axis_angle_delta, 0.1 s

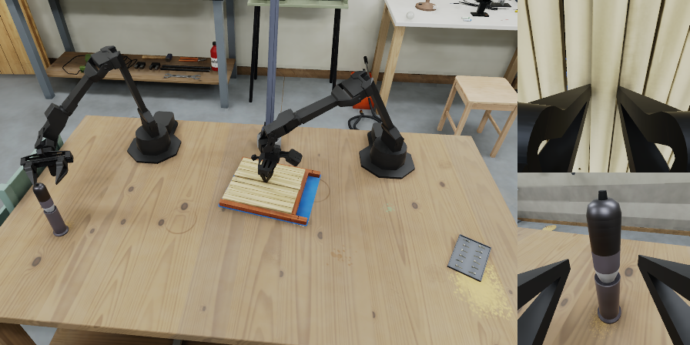R 473 -663 166, 91 33 -26, 35 -94 0, 60. L 250 12 43, 1 -3 -100, -98 19 -1, 21. Camera 1300 84 1005, -74 -7 -66, -10 100 0

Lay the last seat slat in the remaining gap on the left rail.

left position: 0.0 0.0 0.0; rotation: -0.95 0.24 0.22 0.1; gripper: 3.6
